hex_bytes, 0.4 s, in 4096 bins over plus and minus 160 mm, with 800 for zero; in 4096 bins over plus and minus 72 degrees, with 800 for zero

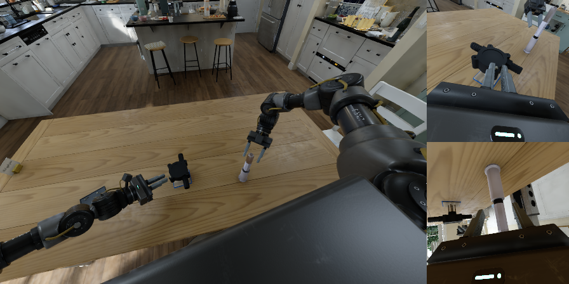R 187 595 379, -39 64 -66, 86 0 -50, 60. L -221 595 267, 70 34 62, 66 0 -75, 14. Base. Camera 1494, 0 78 62, 100 0 0

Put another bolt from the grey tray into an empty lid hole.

80080080080080080073C7D27CA7BA80B7EF798CEB800800800
